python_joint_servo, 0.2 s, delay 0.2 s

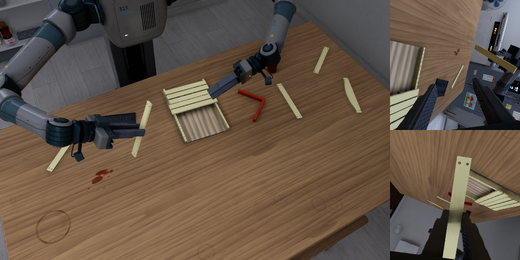R joints 82 56 -72 88 -44 70 -78, 641 -207 234, 0 86 -50, -97 -13 -22, 23. L joints 101 54 -110 104 -18 42 28, 588 109 205, -1 -92 -40, 33 -38 86, 66. Torso joints 579. Base. Camera 1269 -336 1133, -50 27 -82, 46 89 2
right.servo_j([1.425, 0.970, -1.254, 1.541, -0.759, 1.214, -1.363])
right.gripper.move(0.023)
left.servo_j([1.768, 0.945, -1.917, 1.809, -0.309, 0.739, 0.481])
left.gripper.move(0.066)
torso.move(0.579)
base.move(0.000, 0.000, 0.000)

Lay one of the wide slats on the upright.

right.servo_j([1.224, 0.850, -1.110, 1.655, -0.618, 0.916, -1.588])
right.gripper.move(0.019)
left.servo_j([1.609, 0.936, -1.830, 1.619, 0.017, 0.890, 0.614])
